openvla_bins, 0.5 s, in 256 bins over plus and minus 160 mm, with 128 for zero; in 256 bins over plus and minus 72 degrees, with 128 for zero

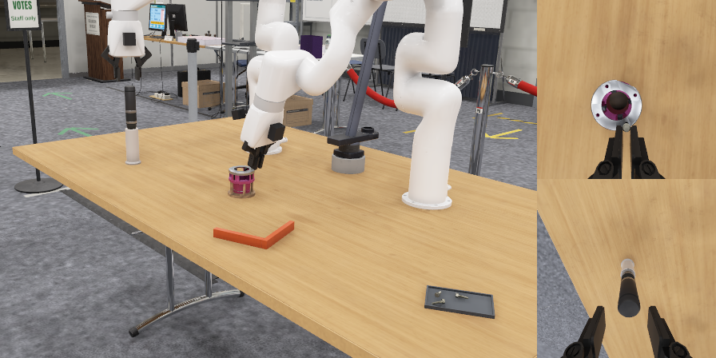R -416 -314 1805, -2 96 28, 91 -10 40, 50. L -31 -52 1563, -20 84 50, 70 -23 67, 8. Camera 510, 2 -96 -29

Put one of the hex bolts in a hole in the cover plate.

128 128 128 128 128 128 142 126 128 129 128 128 128 0
